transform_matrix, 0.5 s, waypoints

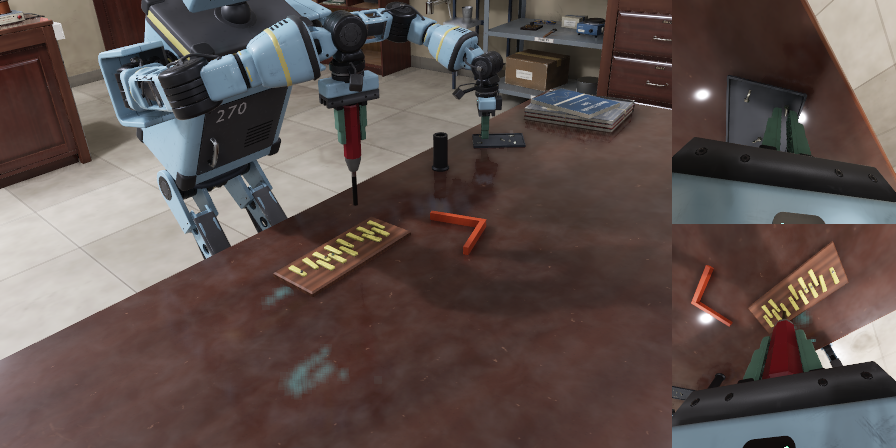R 554 -56 267, -1 -1 -100, -35 -94 1, 33. L 406 635 15, 0 -1 -100, -62 78 0, 9. Base. Camera 1437 -889 731, -66 58 -48, 69 72 -8
right matrix: 0.937 -0.350 -0.005 0.554 -0.350 -0.937 -0.007 -0.056 -0.002 0.008 -1.000 0.267; gripper: 0.033
left matrix: -0.782 -0.623 -0.001 0.406 -0.623 0.782 -0.006 0.635 0.005 -0.004 -1.000 0.015; gripper: 0.009
base: 0.000 0.000 0.000

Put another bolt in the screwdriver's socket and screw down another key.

right matrix: 0.934 -0.357 -0.005 0.554 -0.357 -0.934 -0.006 -0.056 -0.003 0.007 -1.000 0.268; gripper: 0.000
left matrix: -0.782 -0.623 -0.001 0.405 -0.623 0.782 -0.006 0.635 0.004 -0.004 -1.000 0.015; gripper: 0.000
